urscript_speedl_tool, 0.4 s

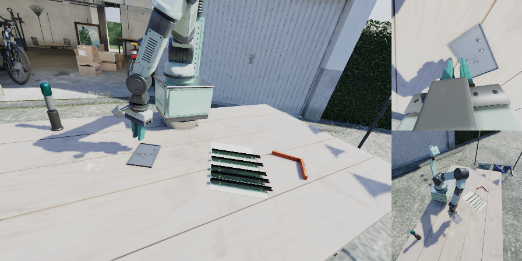R -193 381 626, -8 99 7, 89 10 -45, 17. Camera 451, 5 47 88, 99 -11 0

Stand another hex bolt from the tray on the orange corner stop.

speedl(in_tool([-0.047, 0.042, -0.002, -0.11, -0.29, 0.91]), a=5)
rq_move(207)
